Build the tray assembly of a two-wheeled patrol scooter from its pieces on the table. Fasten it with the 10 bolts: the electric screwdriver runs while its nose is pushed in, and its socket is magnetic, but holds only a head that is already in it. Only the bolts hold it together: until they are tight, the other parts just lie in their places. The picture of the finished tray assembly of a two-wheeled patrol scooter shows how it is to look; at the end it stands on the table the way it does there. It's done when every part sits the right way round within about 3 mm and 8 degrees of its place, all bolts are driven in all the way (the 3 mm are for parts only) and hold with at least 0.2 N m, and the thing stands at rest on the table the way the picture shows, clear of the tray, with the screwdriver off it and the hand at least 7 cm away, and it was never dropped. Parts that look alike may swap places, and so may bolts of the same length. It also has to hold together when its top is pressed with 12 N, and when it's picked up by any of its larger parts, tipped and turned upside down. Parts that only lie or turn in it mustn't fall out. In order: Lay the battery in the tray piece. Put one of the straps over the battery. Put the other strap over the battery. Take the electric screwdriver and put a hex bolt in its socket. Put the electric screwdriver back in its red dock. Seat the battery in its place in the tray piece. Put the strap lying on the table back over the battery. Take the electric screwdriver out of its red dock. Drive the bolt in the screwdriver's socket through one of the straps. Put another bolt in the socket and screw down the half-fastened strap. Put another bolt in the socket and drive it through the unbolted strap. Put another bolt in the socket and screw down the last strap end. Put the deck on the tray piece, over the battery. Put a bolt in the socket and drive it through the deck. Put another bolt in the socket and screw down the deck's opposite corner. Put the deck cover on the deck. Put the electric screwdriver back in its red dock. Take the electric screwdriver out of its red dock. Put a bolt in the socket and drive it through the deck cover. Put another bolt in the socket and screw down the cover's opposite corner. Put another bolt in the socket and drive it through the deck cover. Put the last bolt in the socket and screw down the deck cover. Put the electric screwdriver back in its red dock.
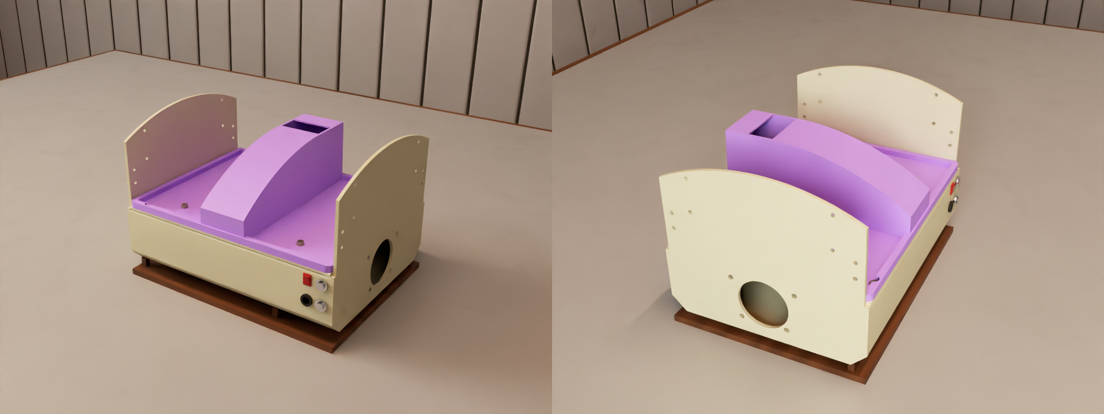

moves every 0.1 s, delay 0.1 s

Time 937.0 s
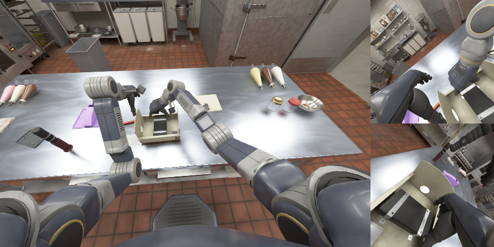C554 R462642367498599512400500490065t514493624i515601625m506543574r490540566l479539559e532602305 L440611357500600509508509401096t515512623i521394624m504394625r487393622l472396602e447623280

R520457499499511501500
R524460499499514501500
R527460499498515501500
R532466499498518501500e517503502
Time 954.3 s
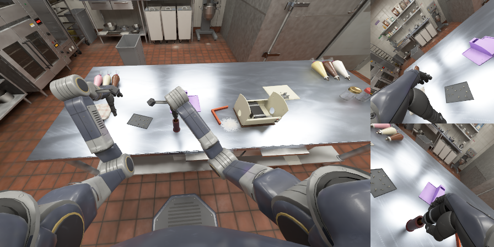C554 R487626360499600500493500600027t515529623i524571625m505571624r490543556l478542551e537620290 L418610356500600510507510401096t515512623i521394624m504394625r487393622l472396602e439621282

R508460501500501499500
R518463500501501499500
R529469497502500500500
R539476495503499501500t504528489
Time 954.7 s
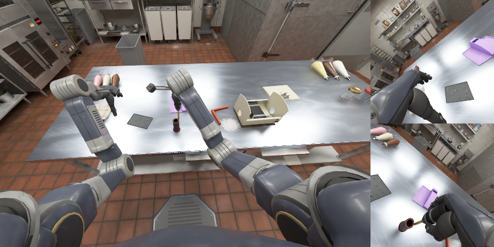C554 R495610360500600502493498600027t515529623i524571625m505571624r490543556l478542551e538615296 L418610356500600509507509401096t515512623i521394624m504394625r487393622l472396602e439621282

R547482494503499500500
R550484494503500500500
R548484494503500500500i497482495
R546483494503500500500
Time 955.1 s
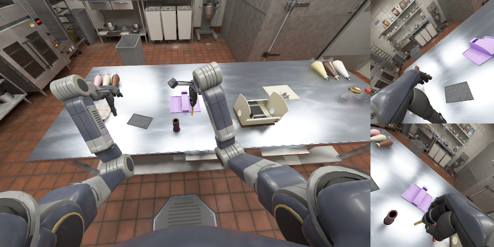C554 R515603358499600507493493599027t515529623i524571625m505571624r490543556l478542551e546617295 L418610356500600509507509401096t515512623i521394624m504394625r487393622l472396602e439621282

R546482494503500500500
R546482495503499500500
R546482495503499500500
R541483496503500500500
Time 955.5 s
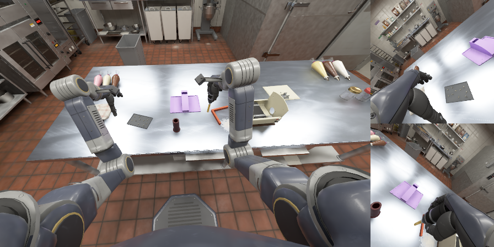C554 R536596356499599512492488599027t515528623i524571625m505571624r490543556l478542551e554617296 L418610356500600509507509401096t515512623i521394624m504394625r487393622l472396602e439621282

R532486497502500500500
R519491498501500500500
hold
R500498498
